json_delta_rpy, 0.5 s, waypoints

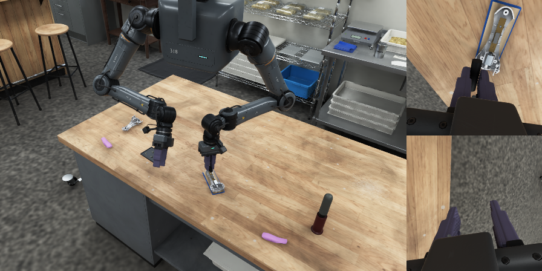R 360 -6 171, 56 12 -82, 82 11 57, 47. L 232 169 124, 12 3 -99, -71 70 -6, 14. Base. Camera 1221 581 1077, -73 -33 -59, -42 91 2

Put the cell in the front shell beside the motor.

{"right": {"position": {"x": 0.6, "y": 0.3, "z": 0.1}, "rotation": {"roll": 0.0, "pitch": -0.1, "yaw": 0.0}}, "left": {"position": {"x": -44.6, "y": -2.2, "z": -52.4}, "rotation": {"roll": -1.5, "pitch": 6.8, "yaw": -2.9}, "grip": 0.12}, "base": {"forward": 0.2, "left": 0.0, "turn_left": 0.0}}
